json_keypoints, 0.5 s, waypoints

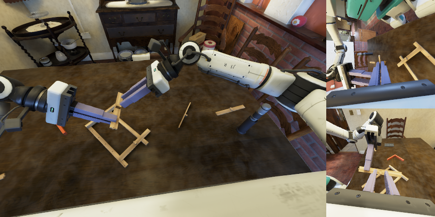R 446 87 259, -9 83 -55, 99 0 -17, 28. L 382 131 239, -10 -83 -55, -14 56 -82, 4. Base. Head -7 53. Camera 144 -9 587, 60 -8 -80, -13 -99 0
{"right": {"points": [457.5, -12.6, 324.4, 422.7, 87.1, 262.7, 469.7, 87.1, 254.6]}, "left": {"points": [394.3, 230.4, 305.3, 380.7, 137.6, 229.6, 384.1, 124.1, 249.3]}, "base": [0.0, 0.0, 0.000], "head": [-0.127, 0.920]}

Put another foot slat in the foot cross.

{"right": {"points": [455.7, 12.7, 307.7, 420.9, 112.3, 245.9, 467.9, 112.3, 237.8]}, "left": {"points": [394.3, 230.6, 305.3, 381.1, 136.6, 231.2, 383.9, 125.4, 247.6]}}
